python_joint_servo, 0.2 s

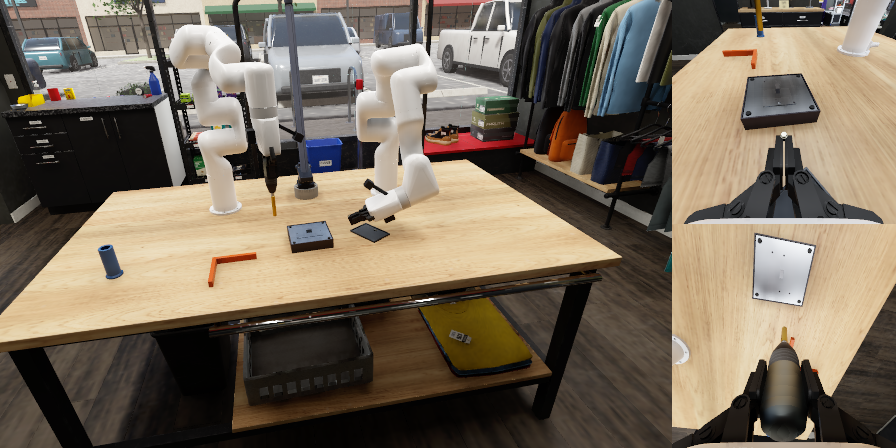R joints 9 -13 18 123 4 70 -76, 421 -131 271, 1 -1 -100, 98 20 0, 36. L joints 17 21 -18 141 81 77 -162, 397 129 67, -9 -93 -37, -100 9 0, 2. Camera 1522 -112 629, -88 14 -45, 17 98 -4
right.servo_j([0.163, -0.228, 0.311, 2.145, 0.073, 1.214, -1.329])
right.gripper.move(0.036)
left.servo_j([0.296, 0.368, -0.314, 2.468, 1.410, 1.342, -2.823])
left.gripper.move(0.002)

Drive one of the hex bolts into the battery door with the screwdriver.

right.servo_j([0.221, -0.148, 0.372, 2.075, 0.055, 1.205, -1.362])
right.gripper.move(0.000)
left.servo_j([0.325, 0.372, -0.279, 2.465, 1.463, 1.311, -2.816])
left.gripper.move(0.000)
